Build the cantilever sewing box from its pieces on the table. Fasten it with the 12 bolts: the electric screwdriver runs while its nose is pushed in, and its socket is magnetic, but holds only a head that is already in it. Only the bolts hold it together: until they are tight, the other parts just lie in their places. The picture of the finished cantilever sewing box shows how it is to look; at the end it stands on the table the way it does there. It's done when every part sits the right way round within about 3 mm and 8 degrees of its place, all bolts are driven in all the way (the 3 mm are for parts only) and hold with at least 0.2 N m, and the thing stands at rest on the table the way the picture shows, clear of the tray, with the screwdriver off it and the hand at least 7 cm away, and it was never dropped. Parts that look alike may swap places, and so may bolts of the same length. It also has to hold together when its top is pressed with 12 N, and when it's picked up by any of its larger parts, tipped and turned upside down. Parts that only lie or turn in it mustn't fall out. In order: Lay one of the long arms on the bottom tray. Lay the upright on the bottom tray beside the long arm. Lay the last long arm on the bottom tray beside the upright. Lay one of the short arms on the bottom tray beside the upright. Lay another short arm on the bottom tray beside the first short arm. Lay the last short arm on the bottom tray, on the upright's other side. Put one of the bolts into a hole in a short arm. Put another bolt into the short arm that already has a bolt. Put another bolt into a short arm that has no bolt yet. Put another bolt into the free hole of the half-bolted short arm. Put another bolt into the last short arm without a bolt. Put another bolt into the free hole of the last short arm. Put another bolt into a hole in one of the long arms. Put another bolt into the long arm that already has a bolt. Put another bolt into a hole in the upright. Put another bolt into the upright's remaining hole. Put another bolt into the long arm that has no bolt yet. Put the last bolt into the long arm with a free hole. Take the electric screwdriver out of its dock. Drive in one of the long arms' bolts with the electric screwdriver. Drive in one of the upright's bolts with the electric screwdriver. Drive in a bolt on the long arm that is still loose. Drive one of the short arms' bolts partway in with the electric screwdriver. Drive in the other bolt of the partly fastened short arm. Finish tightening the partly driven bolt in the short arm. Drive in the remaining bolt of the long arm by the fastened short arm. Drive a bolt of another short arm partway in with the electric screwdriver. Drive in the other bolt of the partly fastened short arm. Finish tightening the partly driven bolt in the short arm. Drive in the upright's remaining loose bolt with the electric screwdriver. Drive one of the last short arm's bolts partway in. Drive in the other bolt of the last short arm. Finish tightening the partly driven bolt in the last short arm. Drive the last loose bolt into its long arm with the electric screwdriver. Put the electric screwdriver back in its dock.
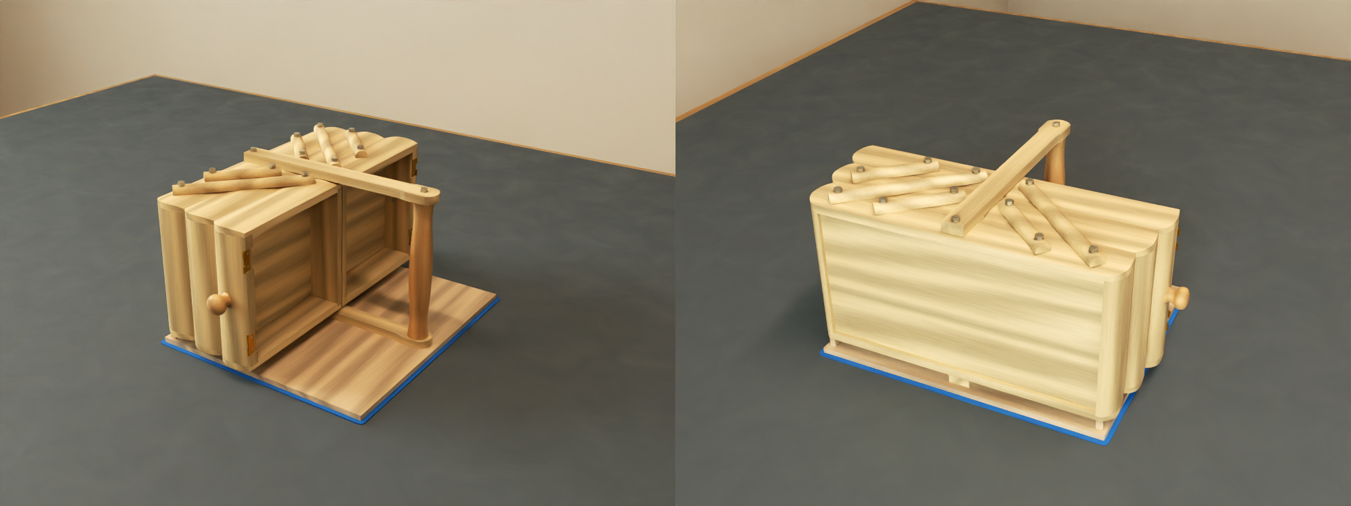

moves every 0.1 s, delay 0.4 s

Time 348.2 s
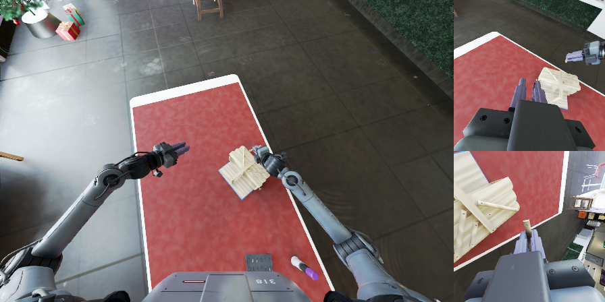C569 R542695326479573565460433562011e604642216 L457660316560552561572500430017e375621210 E500569

R495522498480471483500
R496521498480472485500
R496520498481475488497
R496519497483479491500
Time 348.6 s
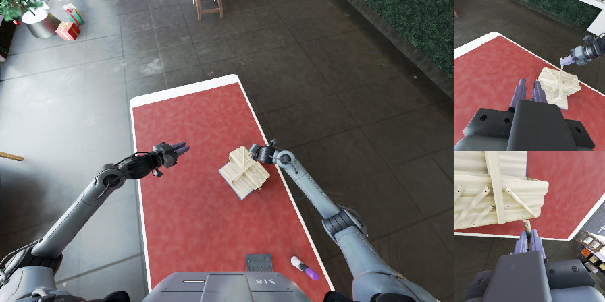C569 R539705327485590540419466547011e598640234 L457660316560552561572500430017e375621210 E500569

R497518498488486494500
R499518498494493497500
R500514498498498499500
R501509499
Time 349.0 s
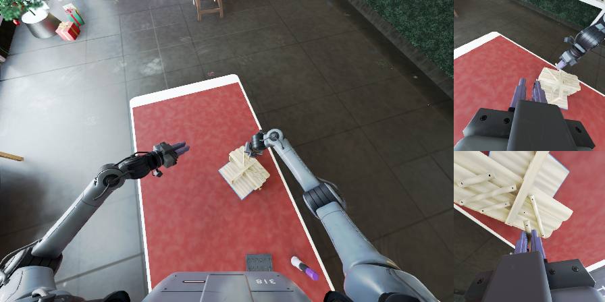C569 R537715327496600509401494515011e582633255 L457660316560552561572500430017e375621210 E500569

R500504501
R500502500
hold
hold
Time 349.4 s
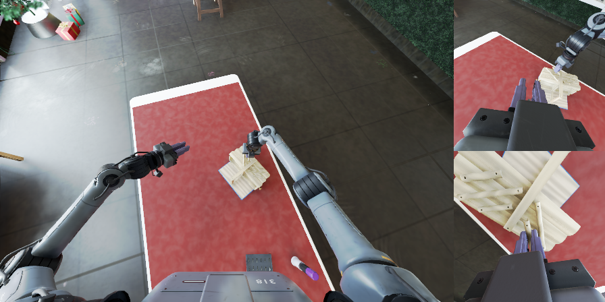C569 R537721326499600500400499505011e572628263 L457660316560552561572500430017e375621210 E500569

hold
hold
hold
hold
hold
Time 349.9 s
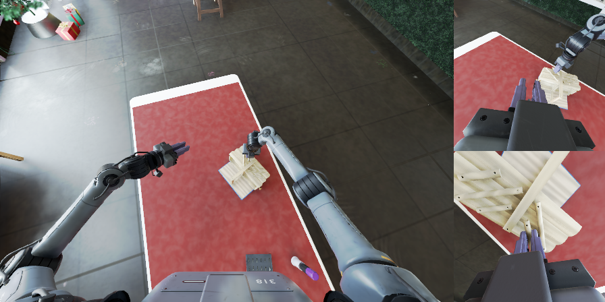C569 R537722326499600500400499506011e572629263 L457660316560552561572500430017e375621210 E500569

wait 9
R500501500
R500505500
R500508501
R500509501
R500507501
hold
hold
R501500500
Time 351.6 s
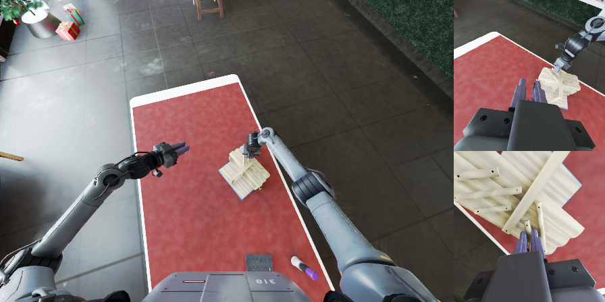C569 R537725327499600500400499506011e571628263 L457660316560552561572500430017e375621210 E500569

hold
hold
hold
hold
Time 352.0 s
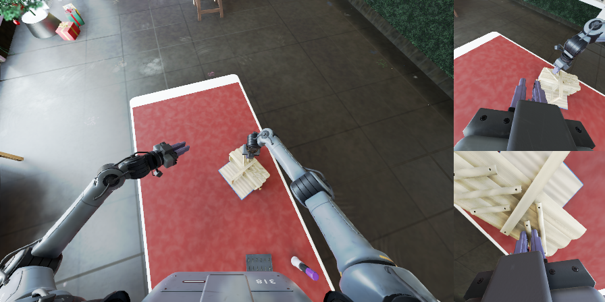C569 R537726327499600500400499506011e570628263 L457660316560552561572500430017e375621210 E500569

hold
hold
R500502500
R499503499
R499503499
R500504499
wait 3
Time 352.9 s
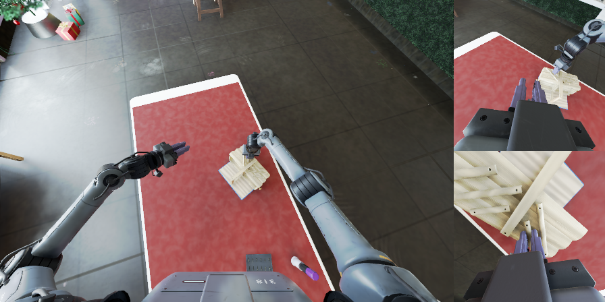C569 R537727327499600500400499505011e570628263 L457660316560552561572500430017e375621210 E500569

hold
hold
hold
hold
R500501500500500500514
R500501500500500500507
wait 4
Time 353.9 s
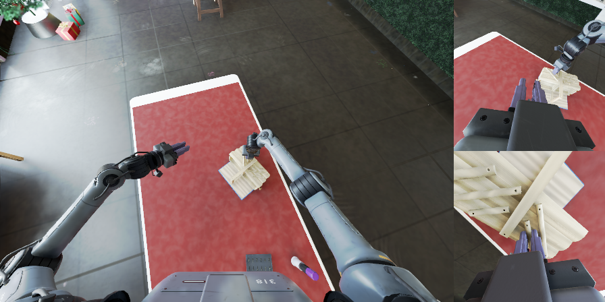C569 R537727326499600500400499505011e570628263 L457660316560552561572500430017e375621210 E500569

hold
hold
hold
hold
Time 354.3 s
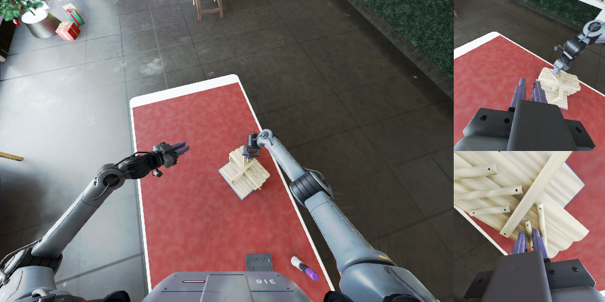C569 R537727327499600500400499505017e570628263 L457660316560552561572500430017e375621210 E500569

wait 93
R499500499
R499495499501502501500
R499488500502505503500
R499481502505510508500
R497476502508517513500
R498475501510523517500
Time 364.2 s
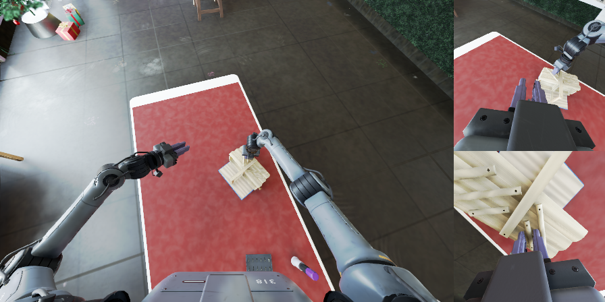C569 R536727326499600500400499506018e570628263 L457660316560552561572500430017e375621210 E500569

R500474501511528520500
R502473501509530522500
R504472500508530524500
R505472500506530524500
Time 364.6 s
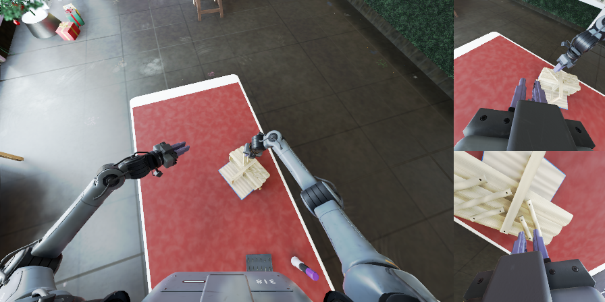C569 R536718327486598511404483525018e580633256 L457660316560552561571500430017e375621210 E500569

R506473497504530525500
R506472497502530526500
R507472495500529526500e494511454
R507469495499528527500
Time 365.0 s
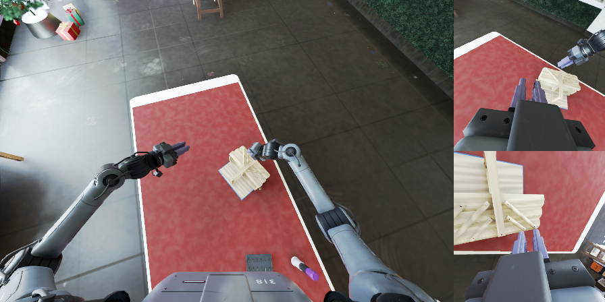C569 R537706326465587535434451557018e593641236 L457660316560552561571500430017e375621210 E500569

R508467494497527528500
R510465494495526529500
R510464494493524530500
R510463493489521530500
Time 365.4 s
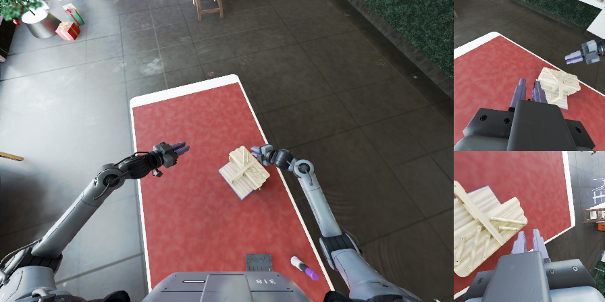C569 R540694324454571554487435575018e594646217 L457660316560552561571500430017e375621210 E500569

R511461492486519529500
R510462491483515527500
R508466490482510523500
R506474493485505516500
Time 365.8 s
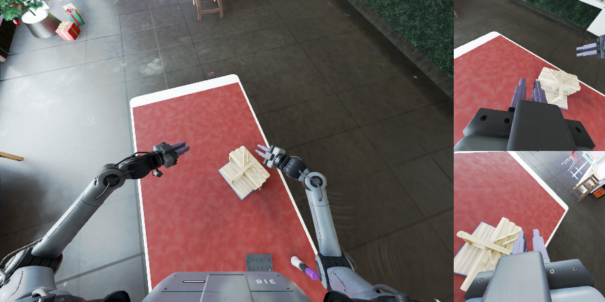C569 R543679320449555566542449575018e589649202 L457660316560553561571500430017e375621210 E500569

R503484495489502510500
R501493497494501505500
hold
hold
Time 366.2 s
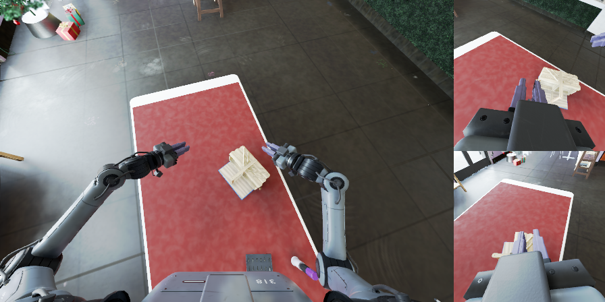C569 R547663316443552564569488571018e589649202 L457660316560552561571500430017e375621210 E500569

hold
hold
hold
B500500499
B499501494
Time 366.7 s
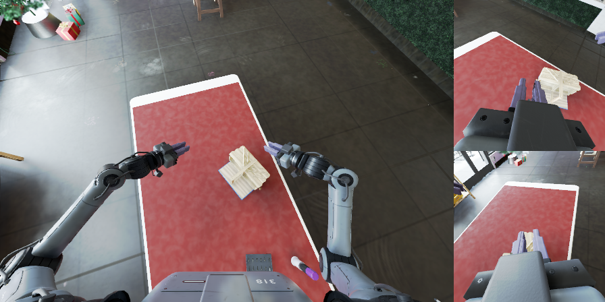C569 R548661315441553561571498571018e592648205 L457660316560552561572500430017e375621210 E500569

B498503484
B497505473
B496506463
B495507454
B494509446
B493511439
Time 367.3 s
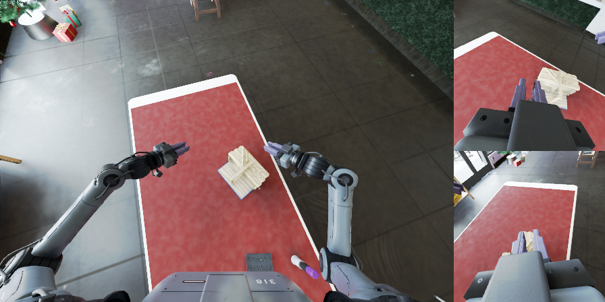C569 R548661314441553561571498570018e591648204 L457660316560552560571500429017e375621211 E500569

B493512433
B492512427
B492513424
B492513422
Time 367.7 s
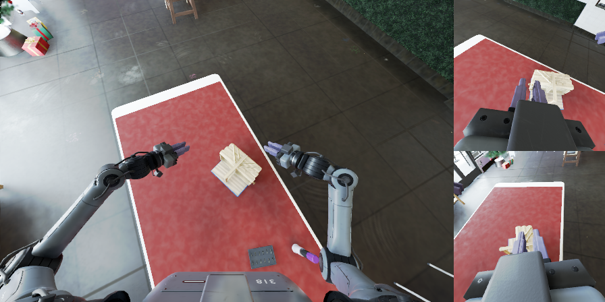C569 R550658315443553562573498568018e591646205 L459658320561552559569500428017e374619216 E500569

B492514422
B492513423
B492513425
B492512428
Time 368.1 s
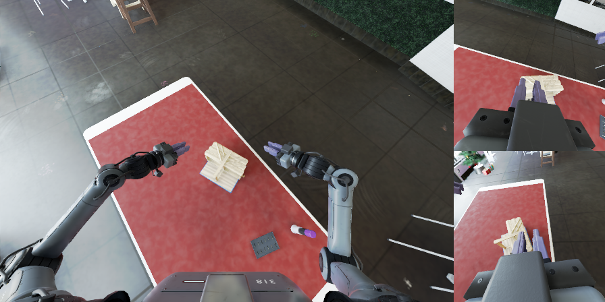C568 R548657312443553563573498568018e588644201 L457656317562552558569500427017e371617214 E500569

B493511434
B494510441
B494509449
B495507457
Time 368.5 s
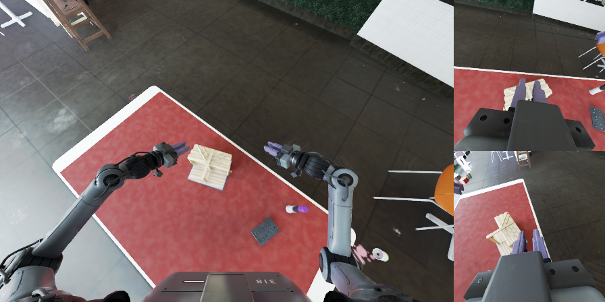C569 R548660316442553562573498569018e589648206 L457660320561552559570500428017e372621216 E500569

B496506466
B498504476
B499502487
hold
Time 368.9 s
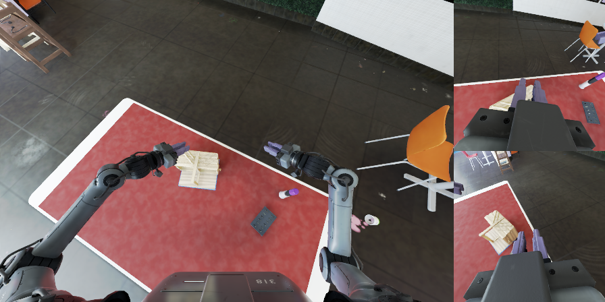C569 R544655318442553562572498570018e587643208 L454655321561552560570500429017e370616216 E500569

hold
hold
hold
hold
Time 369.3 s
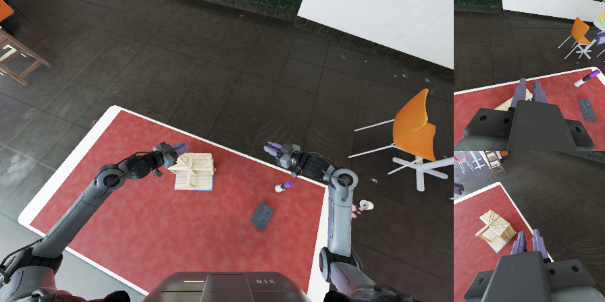C569 R543659319440553560570498572018e589646210 L452658318559553562573500431017e372619211 E500569

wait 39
R500501500499501500494 L500500500500500500497
R502506499497504502500 L502500499501501500500
R505514497494507505500 L504501499502502501507
R509525492489514508500 L507501497503504501500
R513534489485520510500 L510501496504506501500
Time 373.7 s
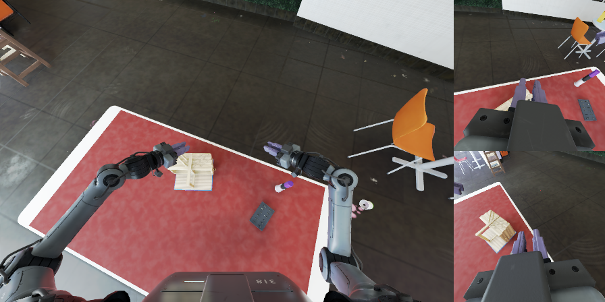C569 R543659319440553560569498572018e589646210 L452658318559552562573500431017e372619211 E500569

R515541485482524512500 L513502494506508501500
R517544484480527513500 L516502494508510502500
R515542481479528513500e469502475 L520502493509511502500
R511540478480528513503 L522502493510512502500
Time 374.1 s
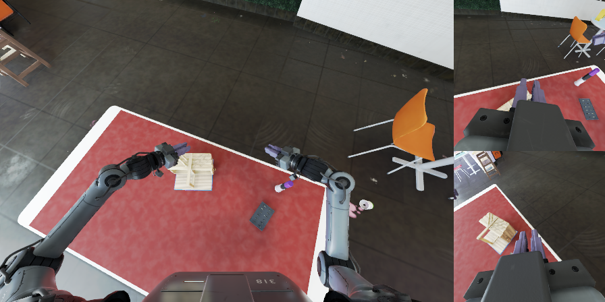C569 R545665317443555561577510563012e586647206 L454658318560551561570502429014e373619211 E500569

R509539475480528512500 L522503492510513503500
R508540472480529511500 L522504491510513503500
R507539471480530509500 L523503491510513503500
R505539469480530508496 L523503490510513503500
